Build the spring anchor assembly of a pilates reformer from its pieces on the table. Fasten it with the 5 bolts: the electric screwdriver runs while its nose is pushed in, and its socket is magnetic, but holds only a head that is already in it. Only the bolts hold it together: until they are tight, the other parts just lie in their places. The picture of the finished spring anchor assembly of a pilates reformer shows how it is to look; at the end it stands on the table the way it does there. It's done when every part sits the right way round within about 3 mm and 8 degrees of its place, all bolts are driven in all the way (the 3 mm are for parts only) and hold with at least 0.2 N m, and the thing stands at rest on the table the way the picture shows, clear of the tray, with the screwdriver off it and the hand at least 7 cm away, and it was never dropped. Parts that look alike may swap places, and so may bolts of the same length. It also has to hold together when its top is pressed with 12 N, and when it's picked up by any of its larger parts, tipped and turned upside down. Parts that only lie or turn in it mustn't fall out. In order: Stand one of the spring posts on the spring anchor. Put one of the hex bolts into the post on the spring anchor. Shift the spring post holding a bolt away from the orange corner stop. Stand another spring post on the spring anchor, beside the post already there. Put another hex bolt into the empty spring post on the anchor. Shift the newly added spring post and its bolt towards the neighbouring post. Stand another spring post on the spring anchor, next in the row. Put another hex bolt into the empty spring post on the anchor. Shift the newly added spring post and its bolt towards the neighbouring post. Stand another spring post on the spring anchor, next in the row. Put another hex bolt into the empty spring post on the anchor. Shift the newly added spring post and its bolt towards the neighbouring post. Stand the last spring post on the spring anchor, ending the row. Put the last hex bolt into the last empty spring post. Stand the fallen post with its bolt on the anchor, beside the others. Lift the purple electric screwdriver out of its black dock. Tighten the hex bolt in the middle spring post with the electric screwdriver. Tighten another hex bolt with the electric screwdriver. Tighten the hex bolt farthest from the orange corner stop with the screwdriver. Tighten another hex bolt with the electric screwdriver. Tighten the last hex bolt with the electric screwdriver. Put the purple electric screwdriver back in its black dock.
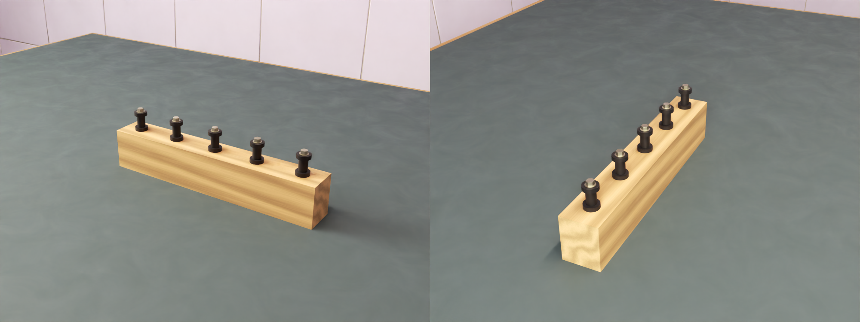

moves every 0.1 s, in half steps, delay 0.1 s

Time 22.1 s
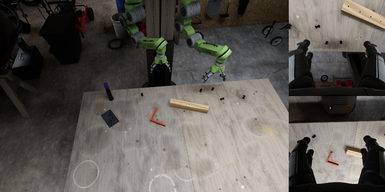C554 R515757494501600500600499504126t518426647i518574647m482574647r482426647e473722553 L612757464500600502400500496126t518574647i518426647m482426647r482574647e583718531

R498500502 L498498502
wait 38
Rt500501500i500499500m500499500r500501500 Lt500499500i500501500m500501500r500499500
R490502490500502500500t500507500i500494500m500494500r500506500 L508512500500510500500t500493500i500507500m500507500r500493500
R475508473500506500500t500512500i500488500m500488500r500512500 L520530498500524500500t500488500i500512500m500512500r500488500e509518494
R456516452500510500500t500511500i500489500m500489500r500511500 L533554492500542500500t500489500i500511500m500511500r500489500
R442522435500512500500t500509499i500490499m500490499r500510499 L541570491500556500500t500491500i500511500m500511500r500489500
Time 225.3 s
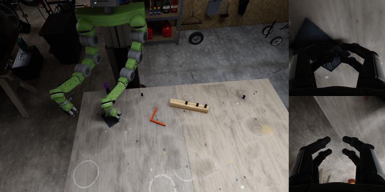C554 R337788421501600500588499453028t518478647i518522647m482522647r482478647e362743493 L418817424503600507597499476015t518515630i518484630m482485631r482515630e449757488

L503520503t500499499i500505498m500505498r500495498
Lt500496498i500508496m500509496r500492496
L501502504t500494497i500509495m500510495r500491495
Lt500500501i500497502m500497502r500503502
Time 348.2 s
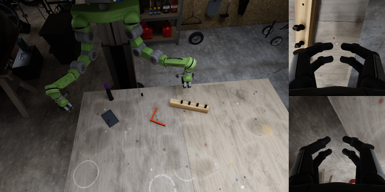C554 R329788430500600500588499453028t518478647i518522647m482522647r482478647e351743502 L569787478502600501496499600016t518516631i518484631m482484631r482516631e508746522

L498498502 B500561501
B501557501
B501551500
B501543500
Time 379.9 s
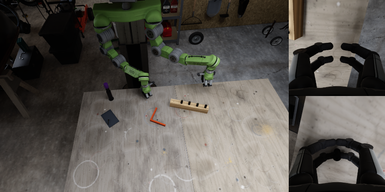C554 R483818477508600503553499415000t518492631i518505631m482512631r482488631e427761531 L607787479502600501495499600016t518516631i518484631m482484631r482516631e549746523

R493490497530500450500
R493490497533500445500e471514482
R494492499535500445500
R494492499535500445500
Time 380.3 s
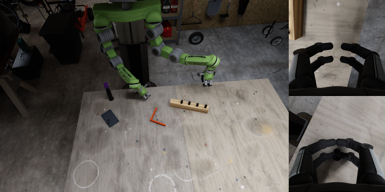C554 R483816477540589523553498415000t518492631i518505631m482512631r482488631e421763529 L607787479502600501495499600016t518516631i518484631m482484631r482516631e549746523

R493492497530500450500
R494496499522500462500
R496500501515500476500
R499506504508500488500
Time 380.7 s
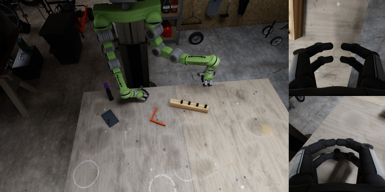C554 R483815477566564539552499415000t518492631i518505631m482512631r482488631e418764524 L607787479502600501495499600016t518516631i518484631m482484631r482516631e549747523

R499508504503500493500
R498504502502500498500
Rt500501499i500498498m500498499r500502499
Rt500497499i500503499m500501499r500499499
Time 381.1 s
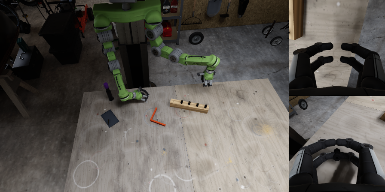C554 R484816478570558542552499415000t518492631i518505631m482512631r482488631e417765523 L607787479502600501495499600016t518516631i518484631m482484631r482516631e549747523

R498500502t500492500i500510500m500505500r500495500
Rt500490500i500513500m500506500r500494500
Rm500506500r500494500
Rm500503500r500497500
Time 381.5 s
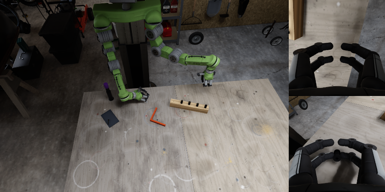C554 R484816477570558542552499415011t518485631i518512631m482515630r482485631e417765523 L607787479502600501495499600016t518516631i518484631m482484631r482516631e549747523

hold
hold
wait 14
Rt500499500i500501500m500501500r500499500
R498500500494500508500t500498500i500503500m500503500r500497500
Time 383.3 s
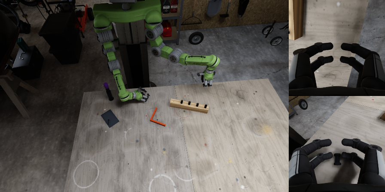C554 R484816477570558542552499415021t518481631i518518631m482518630r482482631e417765523 L607787479502600501495499600016t518516631i518484631m482484631r482516631e549747523

R498500500486500520500
R498502500479502534500
R498504502473502545500
R498506502469502552500
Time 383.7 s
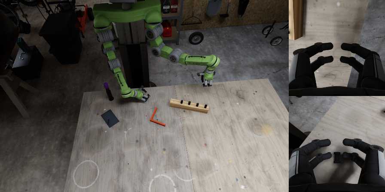C554 R483817477559573535552499415025t518479631i518521631m482521630r482479631e418765525 L607787479502600501495499600016t518516631i518484631m482484631r482516631e549747523

R498508502466500557500t500501500i500499500m500499500r500501500
R498510500466500557500
R500512500467502553500
R500514502473502545500
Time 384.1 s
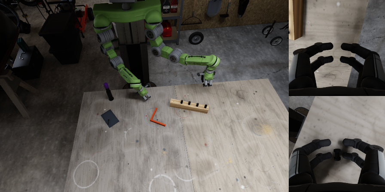C554 R482819476525596514552499415024t518480631i518520631m482520630r482480631e422763530 L607787479502600501495499600016t518516631i518484631m482484631r482516631e549747523

R501514504477500536500
R500510502483500526500
R498508502489500517500
hold
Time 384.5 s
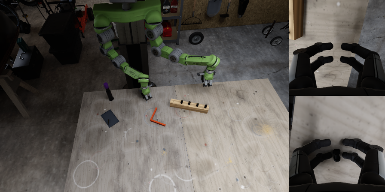C554 R481822476502600500552499414024t518480631i518520631m482520630r482480631e428762531 L607787479502600501495499600016t518516631i518484631m482484631r482516631e549747523

R498500500498500502500
hold
R498498502
hold
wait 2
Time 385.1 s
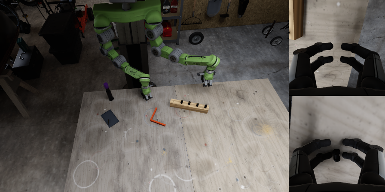C554 R481822476500600499552499414023t518480631i518520631m482520630r482480631e429762531 L607787479502600501495499600016t518516631i518484631m482484631r482516631e549747523

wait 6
Rt500501500i500498500m500498500r500502500
Rt500504500i500495500m500495500r500505500
Rt500504500i500495500r500505500
Rt500504500i500495500m500495500r500505500
Rt500503500i500495500m500495500r500505500
Rt500503500i500495500m500495500r500505500
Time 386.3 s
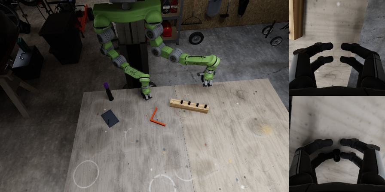C554 R481822476500600499552499414014t518485631i518515631m482515630r482485631e429762531 L607787479502600501495499600016t518516631i518484631m482484631r482516631e549747523

Rt500503500i500495500m500495500r500505500
Rt500504500i500495500m500500501r500501500
Rt500504500i500495500m500501500r500500499
Rt500504500i500495500r500500499
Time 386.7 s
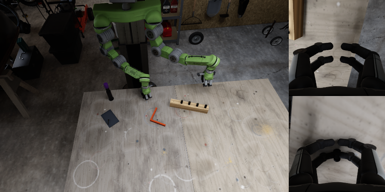C554 R481822476500600499552499414004t518489631i518509631m482513631r482488632e429762531 L607787479502600501495499600016t518516631i518484631m482484631r482516631e549747523

Rt500504500i500496500
Rt500504500
Rt500502499i500499499m500499499
Rt500500498i500496497m500497498r500503498
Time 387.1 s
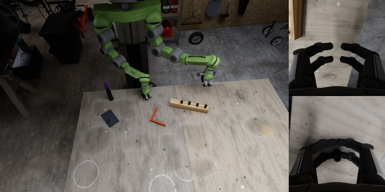C554 R481822476500600499552499414000t518493631i518506632m482513631r482487631e429762531 L607787479502600501495499600016t518516631i518484631m482484631r482516631e549747523

hold
Rt500501499i500496498m500496499r500504499
hold
Rr500503499
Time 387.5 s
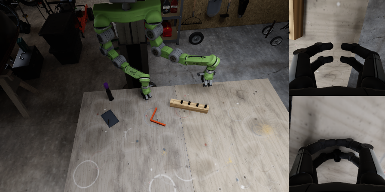C554 R481822476500600499552499414000t518492630i518505630m482512630r482488630e429762531 L607787479502600501495499600016t518516631i518484631m482484631r482516631e549747523

Rm500497499
hold
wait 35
R498490500
R498480500
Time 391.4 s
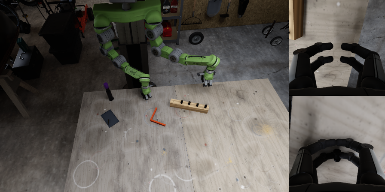C554 R481822476500600499552499414000t518492630i518505631m482512631r482488631e429762531 L607787479502600501495499600016t518516631i518484631m482484631r482516631e549747523

R497468503
R497458503
R498446502
R499438504
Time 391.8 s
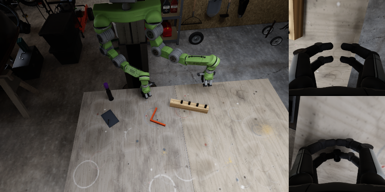C554 R481816476500600499552499414000t518492630i518505631m482512631r482488631e429760531 L607787479502600501495499600016t518516631i518484631m482484631r482516631e549747523

R498426502
R498416500e510470490
R500414500e513474487
R500420500e513474487
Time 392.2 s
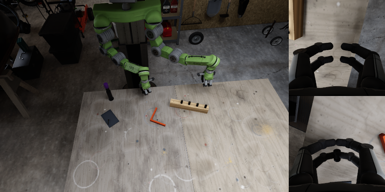C554 R481802476500600499552499414000t518492630i518505631m482512631r482488631e429754531 L607787479502600501495499600016t518516631i518484631m482484631r482516631e549747523

R500436500
R498454500
R496476501e507490494
hold
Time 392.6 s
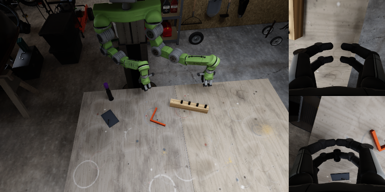C554 R481789476500600499552499414000t518492630i518505631m482512631r482488631e431748529 L607787479502600501495499600016t518516631i518484631m482484631r482516631e549747523

hold
hold
hold
B500501500
B502508500
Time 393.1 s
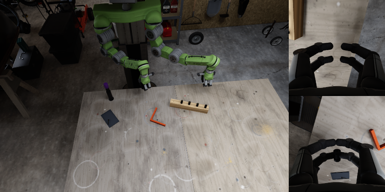C554 R481787475500600499552499414000t518492630i518505631m482512631r482488631e431748529 L607787479502600501495499600016t518516631i518484631m482484631r482516631e549747523

B505519500
B508532500
R508502500 B510543501
B512550501
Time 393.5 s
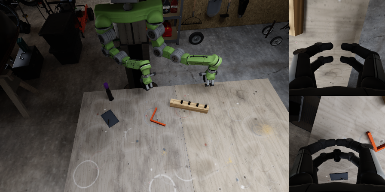C554 R487787474500600499552499414000t518492630i518505631m482512631r482488631e438748527 L612786478502600501495499600016t518516631i518484631m482484631r482516631e556747521

B513553501
B512552501
B511546501
B509537500
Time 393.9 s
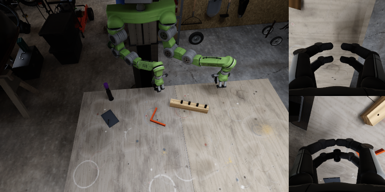C554 R510788469499600499552499415000t518492630i518505631m482512631r482488631e460748522 L636788473501600501495499600016t518516631i518484631m482484631r482516631e577747517

B506526500
B503513500
hold
hold
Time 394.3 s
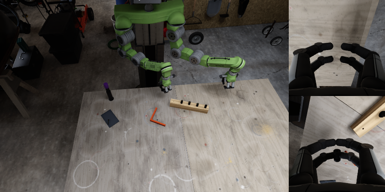C554 R522788467499600499552500415000t518492630i518505631m482512631r482488631e471748520 L647788471501600501495499600016t518516631i518484631m482484631r482516631e588747515

hold
hold
hold
hold
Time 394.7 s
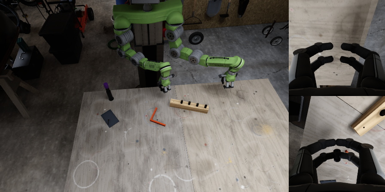C554 R520788467500600499552499415000t518492630i518505631m482512631r482488631e471748520 L646787471502600501495499600016t518516631i518484631m482484631r482516631e588747515

hold
hold
hold
hold
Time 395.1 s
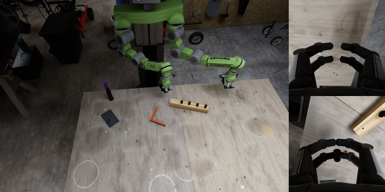C554 R521788467500600499552499415000t518492630i518505631m482512631r482488631e471748520 L647787471502600501495499600016t518516631i518484631m482484631r482516631e588747515

hold
hold
hold
hold
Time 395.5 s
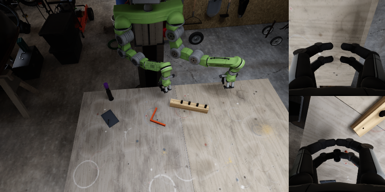C554 R521788467500600499552499415000t518492630i518505631m482512631r482488631e471748520 L647787471502600501495499600016t518516631i518484631m482484631r482516631e589747515

hold
hold
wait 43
R503500503505498497500
R510500508512496491500
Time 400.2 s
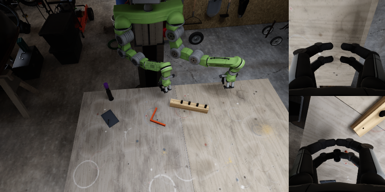C554 R521788467500600499552499415000t518492630i518505631m482512631r482488631e471748520 L646787471502600501495499600016t518516631i518484631m482484631r482516631e588747515

R517500511519494485500
R521500512524492480500
R526504515531490474500
R533504517536492467500
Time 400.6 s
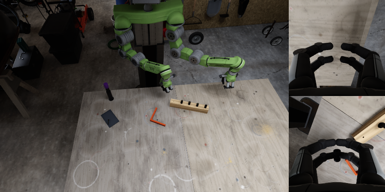C554 R526788469510598514556506418000t518492630i518505631m482512631r482488631e471746517 L647787471502600501495499600016t518516631i518484631m482484631r482516631e588747515

R537506516542494458500
R538508514544496451500
R536510506545498445500
R533510499542504441500
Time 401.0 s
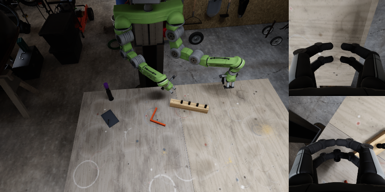C554 R535790473536583543563512423000t518492630i518505631m482512631r482488631e470747511 L647787471502600501495499600016t518516631i518484631m482484631r482516631e588747515

R525510484540510440500e480546468
R519512473535516439500
R507512459533520437500
R497510449531526438500
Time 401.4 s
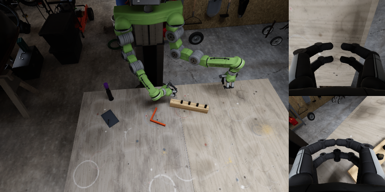C554 R541792470568547557561507421000t518492630i518505631m482512631r482488631e467755504 L646787471502600501495499600016t518516631i518484631m482484631r482516631e589748515

R484514438527530440500
R477516435521530448500
R481522453514522464500
R488528476508514480500
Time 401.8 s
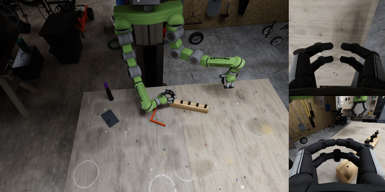C554 R540794458588507547547500412000t518492630i518505631m482512631r482488631e463762497 L646787471502600501495499600016t518516631i518484631m482484631r482516631e589747515

R497520495
R498508500
hold
hold
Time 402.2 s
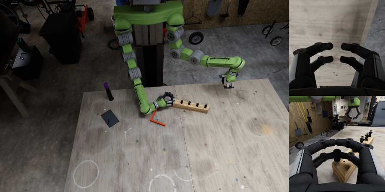C554 R539797456590501544544500410000t518492630i518505631m482512631r482488631e462764495 L647787471502600501495499600016t518516631i518484631m482484631r482516631e589747515

hold
hold
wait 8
R498504502
R499512504
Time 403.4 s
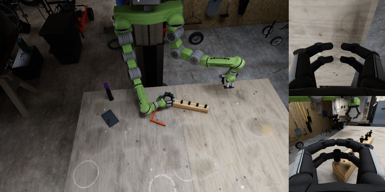C554 R539797456590501544544500410000t518492630i518505631m482512631r482488631e462764495 L646787471502600501495499600016t518516631i518484631m482484631r482516631e589747515

R499516506e502514500
R499514504
R500508502
hold
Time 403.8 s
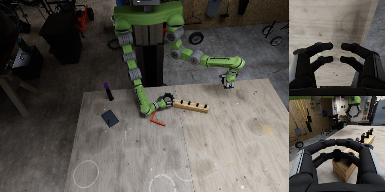C554 R539800456590501544544500410000t518492630i518505631m482512631r482488631e462766495 L646787471502600501495499600016t518516631i518484631m482484631r482516631e589748514

R498500502t500501499i500498499m500498499r500502499
Rt500497500i500504500m500501500r500499500
Rt500492501i500510500m500504500r500495500
Rt500491501i500512500m500505500r500495500
Rt500494500r500495500
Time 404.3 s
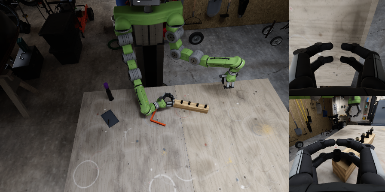C554 R540801456590501544544500410003t518489631i518508630m482513631r482487631e463766495 L646787471502600501495499600016t518516631i518484631m482484631r482516631e589748514

hold
Rr500499500
hold
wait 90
R489494498
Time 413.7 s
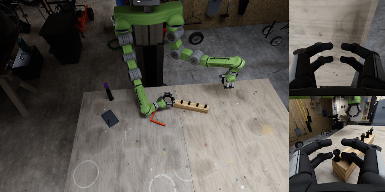C554 R540801456590501544544500410018t518483631i518517631m482517631r482482631e463766495 L646787471502600501495499600016t518516631i518484631m482484631r482516631e589748514

R473488490
R469474489t500496500i500504500m500504500r500497500
R487450497500500498500e492498512
R496450499488498503500t500497500
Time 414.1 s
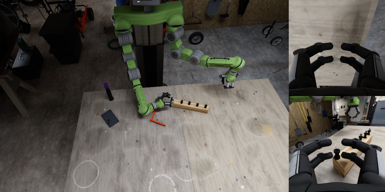C554 R535797454590501543543500410022t518481631i518519631m482519631r482481631e461765494 L646787471502600501495499600016t518516631i518484631m482484631r482516631e589748514

R480476486463496508500
R452504468444494515500
R424512454438492516500
R410510449438492518500
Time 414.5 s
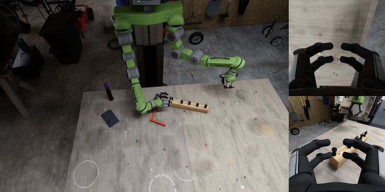C554 R530794449588519543547479414026t518479631i518521631m482521631r482479631e459764496 L647787471501600501495499600016t518516631i518484631m482484631r482516631e589748514

R406508449443490521500
R405508454448488522500
R404508456452488523500
R404508458458488522500
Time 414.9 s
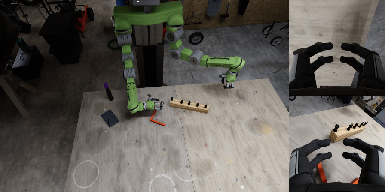C554 R510797438581547536557455431026t518479631i518521631m482521631r482479631e453761492 L646787471502600501495499600016t518516631i518484631m482484631r482516631e589747514

R403510461462488523500
R399510463465486524500
R397510464466486524500
R398508466470486523500
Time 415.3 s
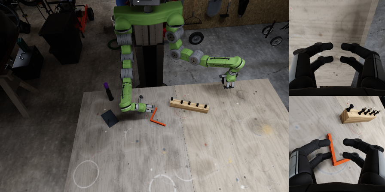C554 R489799429569567527570449450026t518479631i518521631m482521631r482479631e448758490 L646787471502600501495499600016t518516631i518484631m482484631r482516631e589748514

R399510472473486525500
R400508474475486526500e477486491
R396510476477486526500
R397510480481486525500e477480491
